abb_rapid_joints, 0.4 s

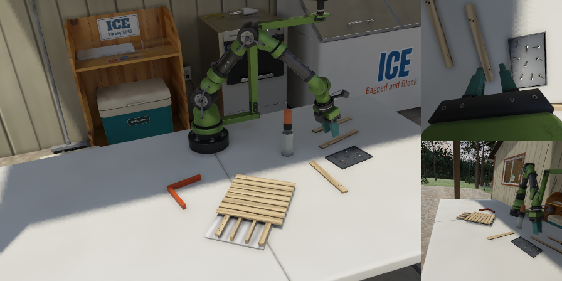R joints -54 32 5 100 7 41 112, 219 438 830, -7 31 -95, 98 21 0, 35. Camera 1477 -346 1622, -85 20 -49, 27 96 -8
MoveAbsJ [-53.5,32.1,5.4,100.3,7.3,41.1,111.5], vmax, fine, tool0;
g_MoveTo 35.0;

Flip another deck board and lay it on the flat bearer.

MoveAbsJ [-50.7,27.6,18.4,116.1,25.2,20.1,109.1], vmax, fine, tool0;
